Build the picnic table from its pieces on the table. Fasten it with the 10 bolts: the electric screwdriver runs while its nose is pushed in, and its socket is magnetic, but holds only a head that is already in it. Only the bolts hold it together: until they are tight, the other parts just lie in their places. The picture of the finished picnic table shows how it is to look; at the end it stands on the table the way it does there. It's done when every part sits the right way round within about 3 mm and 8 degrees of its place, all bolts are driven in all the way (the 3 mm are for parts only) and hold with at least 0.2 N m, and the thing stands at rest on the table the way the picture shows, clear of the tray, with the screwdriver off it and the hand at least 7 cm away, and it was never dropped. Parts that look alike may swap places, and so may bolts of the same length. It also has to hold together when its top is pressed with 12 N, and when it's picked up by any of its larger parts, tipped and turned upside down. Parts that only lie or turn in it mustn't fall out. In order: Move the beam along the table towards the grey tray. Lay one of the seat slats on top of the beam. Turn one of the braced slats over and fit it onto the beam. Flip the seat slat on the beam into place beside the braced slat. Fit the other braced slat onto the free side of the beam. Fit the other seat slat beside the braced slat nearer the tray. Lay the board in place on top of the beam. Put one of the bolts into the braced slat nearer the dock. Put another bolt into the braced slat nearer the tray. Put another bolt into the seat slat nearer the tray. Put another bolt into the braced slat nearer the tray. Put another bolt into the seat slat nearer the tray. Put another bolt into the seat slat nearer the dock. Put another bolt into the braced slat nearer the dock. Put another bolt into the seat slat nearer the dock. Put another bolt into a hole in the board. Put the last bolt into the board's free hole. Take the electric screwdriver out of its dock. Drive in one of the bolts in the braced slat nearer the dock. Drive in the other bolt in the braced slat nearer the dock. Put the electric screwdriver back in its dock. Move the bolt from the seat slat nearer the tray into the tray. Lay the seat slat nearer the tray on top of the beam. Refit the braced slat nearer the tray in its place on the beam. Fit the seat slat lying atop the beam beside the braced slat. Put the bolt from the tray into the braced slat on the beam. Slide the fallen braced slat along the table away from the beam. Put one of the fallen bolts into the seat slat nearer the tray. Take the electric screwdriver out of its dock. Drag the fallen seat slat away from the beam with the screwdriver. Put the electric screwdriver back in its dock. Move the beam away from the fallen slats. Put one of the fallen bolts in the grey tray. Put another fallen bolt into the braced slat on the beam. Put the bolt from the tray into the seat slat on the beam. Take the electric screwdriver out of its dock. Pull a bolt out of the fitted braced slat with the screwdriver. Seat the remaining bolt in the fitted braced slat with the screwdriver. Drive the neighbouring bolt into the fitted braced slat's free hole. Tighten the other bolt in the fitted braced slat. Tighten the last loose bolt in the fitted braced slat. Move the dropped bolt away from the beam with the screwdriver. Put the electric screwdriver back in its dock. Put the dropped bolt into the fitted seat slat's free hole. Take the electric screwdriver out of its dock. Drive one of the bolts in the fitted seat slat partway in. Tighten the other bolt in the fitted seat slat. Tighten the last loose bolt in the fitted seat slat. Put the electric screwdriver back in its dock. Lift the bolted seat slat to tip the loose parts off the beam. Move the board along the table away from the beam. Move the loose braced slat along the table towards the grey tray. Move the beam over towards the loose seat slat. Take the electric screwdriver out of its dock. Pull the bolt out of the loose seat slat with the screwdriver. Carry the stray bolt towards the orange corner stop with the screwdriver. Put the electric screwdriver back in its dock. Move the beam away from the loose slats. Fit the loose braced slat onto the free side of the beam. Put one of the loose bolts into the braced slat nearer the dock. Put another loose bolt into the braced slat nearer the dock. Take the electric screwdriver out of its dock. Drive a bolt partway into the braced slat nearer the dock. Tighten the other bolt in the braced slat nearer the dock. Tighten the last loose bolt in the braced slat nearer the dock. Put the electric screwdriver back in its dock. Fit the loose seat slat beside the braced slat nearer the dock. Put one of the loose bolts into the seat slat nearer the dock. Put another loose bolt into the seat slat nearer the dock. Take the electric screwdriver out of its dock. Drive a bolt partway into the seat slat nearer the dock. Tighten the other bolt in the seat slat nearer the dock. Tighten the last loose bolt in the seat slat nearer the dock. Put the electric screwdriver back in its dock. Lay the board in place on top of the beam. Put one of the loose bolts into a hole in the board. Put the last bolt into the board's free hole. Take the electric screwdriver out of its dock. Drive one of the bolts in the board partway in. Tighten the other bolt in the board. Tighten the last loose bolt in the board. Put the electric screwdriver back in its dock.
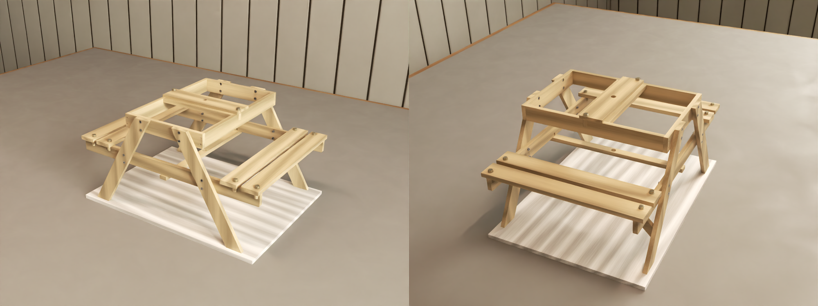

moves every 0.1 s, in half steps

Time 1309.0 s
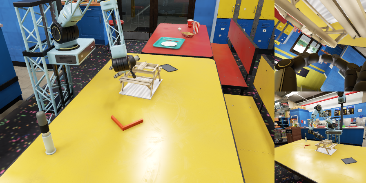C530 R484627577513539591416553489004t500485658i530625656m500513660r470624657e447493547

R443518508463484446500
R446526507464484449500
R447532506466486450500
R452538506468486453500
R457540509471488457500
